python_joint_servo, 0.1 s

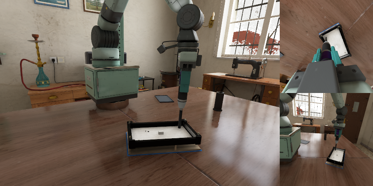R joints -5 37 13 108 -13 37 -22, 452 88 191, 0 0 -100, 73 -68 0, 32. Camera 793 -322 307, -81 53 -27, 54 84 2
arm.servo_j([-0.088, 0.642, 0.220, 1.879, -0.221, 0.649, -0.378])
arm.gripper.move(0.032)

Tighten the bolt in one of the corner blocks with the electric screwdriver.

arm.servo_j([-0.089, 0.640, 0.219, 1.881, -0.222, 0.649, -0.378])
arm.gripper.move(0.022)
